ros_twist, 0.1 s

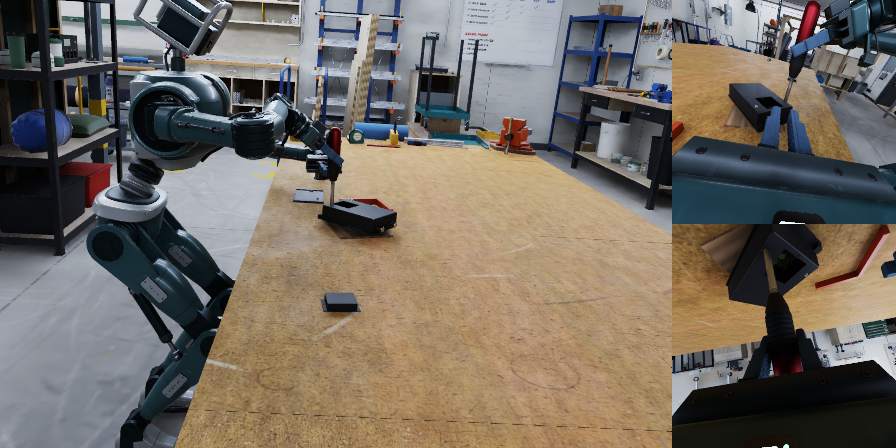R 476 -102 192, 78 14 -61, -17 99 0, 33. L 458 70 115, 15 -99 -5, -99 -15 1, 12. Base. Camera 429 -1713 511, 3 95 -30, 100 -1 6

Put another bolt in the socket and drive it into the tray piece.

right_twist: {linear: {x: 0.000, y: 0.000, z: 0.000}, angular: {x: 0.00, y: 0.00, z: 0.00}}
right_gripper: {position: 0.000}
left_twist: {linear: {x: 0.000, y: 0.000, z: 0.000}, angular: {x: 0.00, y: 0.00, z: 0.00}}
left_gripper: {position: 0.012}
cmd_vel: {linear: {x: 0.000, y: 0.000}, angular: {z: 0.00}}
